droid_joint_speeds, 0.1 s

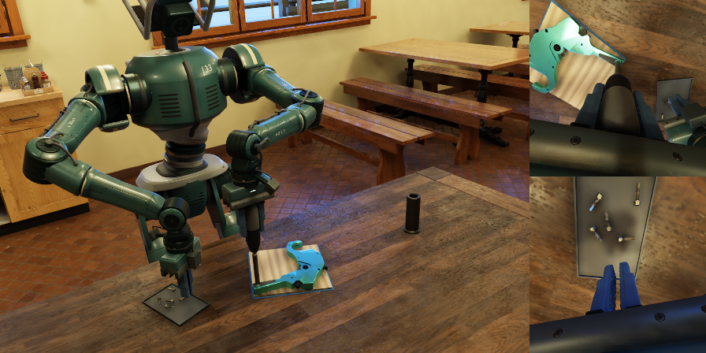R joints 79 39 -111 94 -102 63 21, 444 -189 51, 0 0 -100, -63 78 0, 7. L joints 79 5 -84 71 78 -91 65, 499 -26 191, 0 0 -100, 0 -100 0, 36. Torso joints 440. Base. Camera 1383 -445 740, -81 43 -39, 49 87 -7

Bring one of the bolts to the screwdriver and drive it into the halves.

[0.00, 0.00, 0.00, 0.00, 0.00, 0.00, 0.00, 0.92, 0.00, 0.00, 0.00, 0.00, 0.00, 0.00, 0.00, 1.00, 0.000, 0.000, 0.000, 0.00]
